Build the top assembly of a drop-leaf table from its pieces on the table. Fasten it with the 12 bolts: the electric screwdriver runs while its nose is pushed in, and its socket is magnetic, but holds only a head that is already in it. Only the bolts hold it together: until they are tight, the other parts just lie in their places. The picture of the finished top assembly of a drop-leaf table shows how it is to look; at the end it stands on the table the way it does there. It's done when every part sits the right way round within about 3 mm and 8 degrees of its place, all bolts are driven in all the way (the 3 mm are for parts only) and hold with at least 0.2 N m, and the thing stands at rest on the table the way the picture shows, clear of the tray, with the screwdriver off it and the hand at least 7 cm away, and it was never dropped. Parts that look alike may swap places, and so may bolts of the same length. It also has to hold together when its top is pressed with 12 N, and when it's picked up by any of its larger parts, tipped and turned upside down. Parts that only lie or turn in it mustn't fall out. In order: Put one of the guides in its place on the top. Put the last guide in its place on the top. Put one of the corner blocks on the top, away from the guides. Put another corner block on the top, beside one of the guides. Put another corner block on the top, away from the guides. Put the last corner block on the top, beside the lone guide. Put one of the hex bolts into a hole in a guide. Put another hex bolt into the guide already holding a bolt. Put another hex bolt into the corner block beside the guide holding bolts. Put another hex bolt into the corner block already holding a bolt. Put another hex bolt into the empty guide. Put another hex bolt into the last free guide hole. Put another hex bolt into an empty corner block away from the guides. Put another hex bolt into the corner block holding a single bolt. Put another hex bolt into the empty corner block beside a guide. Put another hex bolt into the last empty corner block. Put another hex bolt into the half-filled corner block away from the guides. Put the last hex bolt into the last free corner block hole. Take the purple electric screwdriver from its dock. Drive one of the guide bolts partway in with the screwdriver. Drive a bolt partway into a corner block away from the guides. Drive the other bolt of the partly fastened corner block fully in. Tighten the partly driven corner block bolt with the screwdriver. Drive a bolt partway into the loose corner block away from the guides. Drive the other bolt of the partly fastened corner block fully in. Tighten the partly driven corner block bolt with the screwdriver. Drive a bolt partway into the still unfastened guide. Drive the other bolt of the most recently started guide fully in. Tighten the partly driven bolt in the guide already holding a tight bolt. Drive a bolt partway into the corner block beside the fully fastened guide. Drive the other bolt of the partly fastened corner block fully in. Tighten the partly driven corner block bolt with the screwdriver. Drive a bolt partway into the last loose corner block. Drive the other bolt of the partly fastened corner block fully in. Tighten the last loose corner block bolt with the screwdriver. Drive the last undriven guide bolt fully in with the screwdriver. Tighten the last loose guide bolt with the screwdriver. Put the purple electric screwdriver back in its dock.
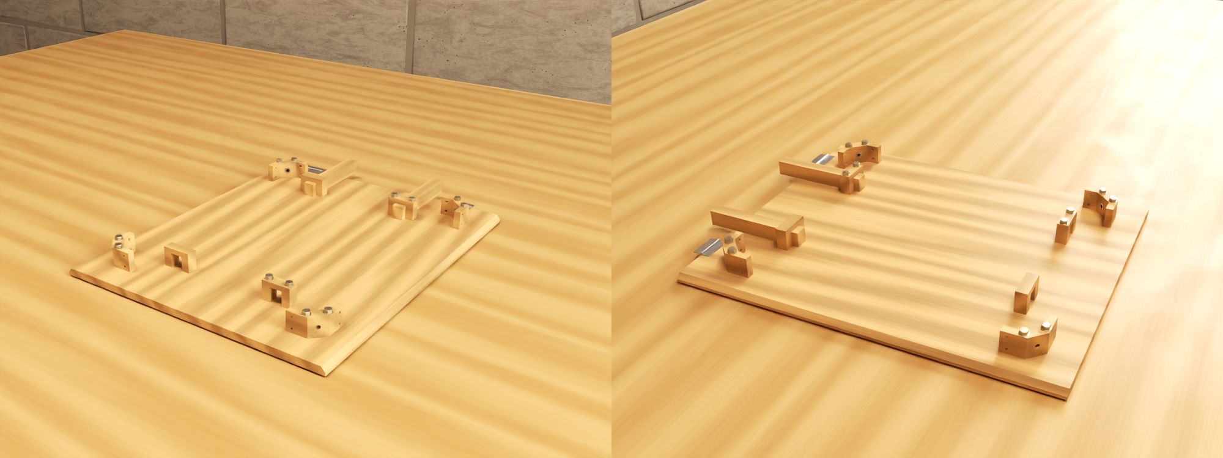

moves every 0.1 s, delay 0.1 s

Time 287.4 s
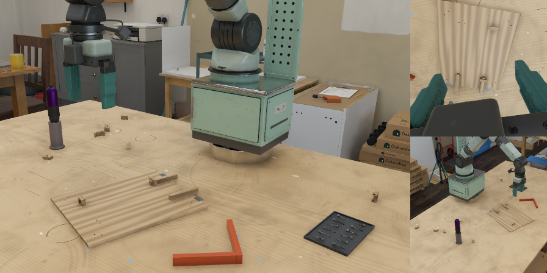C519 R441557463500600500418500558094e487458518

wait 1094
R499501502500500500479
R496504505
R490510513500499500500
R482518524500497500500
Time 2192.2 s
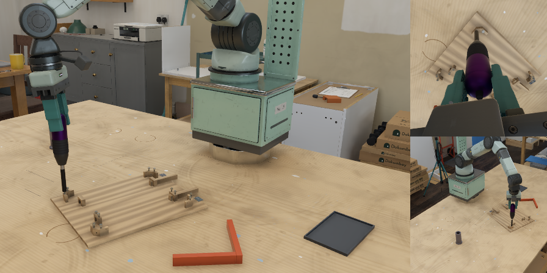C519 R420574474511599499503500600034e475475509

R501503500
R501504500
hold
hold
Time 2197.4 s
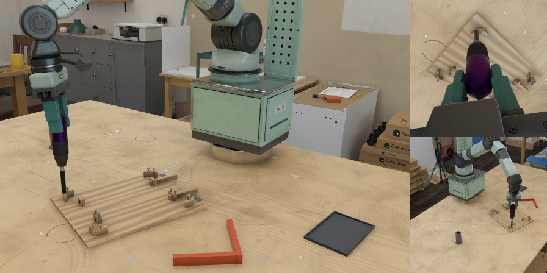C519 R420575474511599499503501600034e474475510

R500501504498500499500
R499500507496500499500
R499501511493500498500
R498502513491500498500
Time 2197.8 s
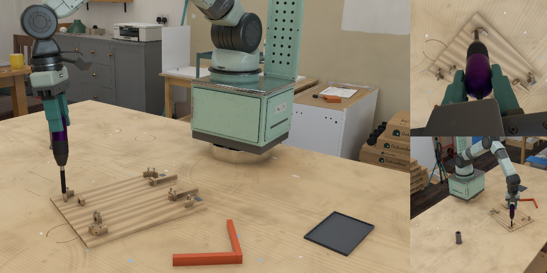C519 R420575476512599496503504600034e473474512

R497502516490500497500
R497502516489500497500
R497503516489500497500
R497504516489500497500
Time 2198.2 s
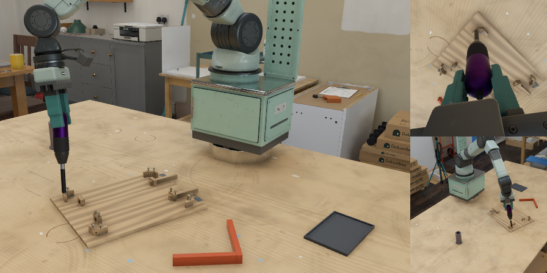C519 R419575482515597481504519598034e469470522

R496505516489500496500
R496506516490500496500
R497506515491499497500
R498506513492499498500
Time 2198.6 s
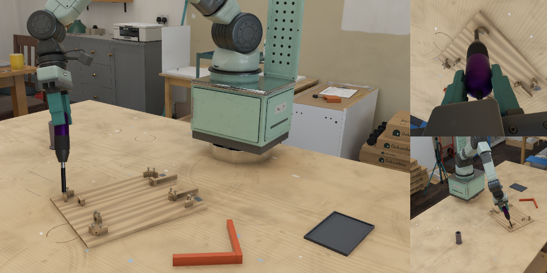C519 R417577488518592465505535594034e462469533

R498504510494500498500
R499502506497500498500
R499498503
R501493498503499500500
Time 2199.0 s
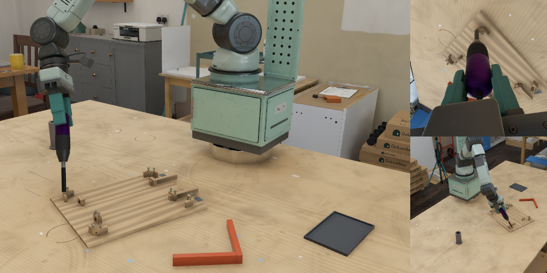C519 R416579492521587455506545589034e458470540

R502486491508500501500
R503481485511500503500
R503482484511500503500
R503486486510501503500
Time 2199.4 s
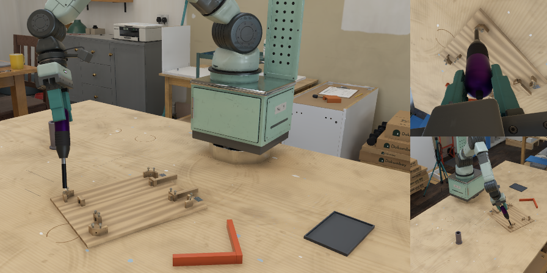C519 R417574490520591464505535593034e463468534

R503487485512501503500
R503487483515501503500
R503490483517501503500
R502496486515501503500
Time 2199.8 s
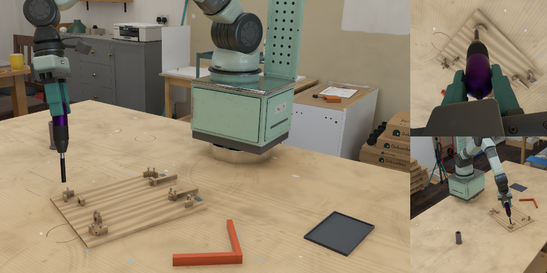C519 R418569483516597482505518598034e470467524

R501499488512500503500
R501500491508500503500
R500500496504500502500
hold
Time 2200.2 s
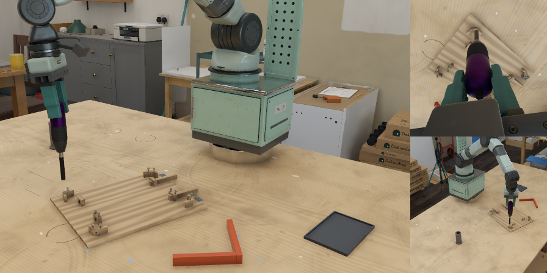C519 R419568478512599499505500600034e474471514

hold
hold
hold
hold
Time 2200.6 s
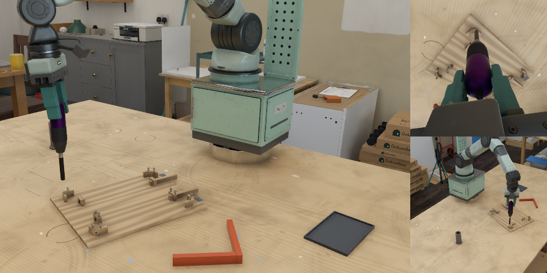C519 R419568478511599500505499600034e475471514

hold
hold
hold
hold
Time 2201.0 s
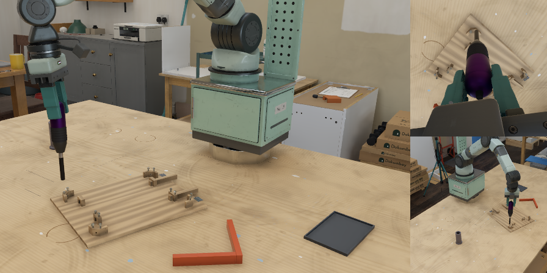C519 R419568478511599500505499600034e475471514

hold
hold
hold
hold
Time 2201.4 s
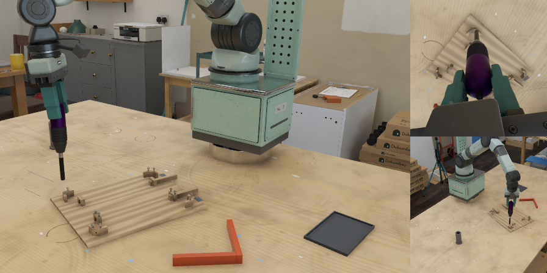C519 R419568478511599500505499600034e475471514

hold
hold
hold
hold
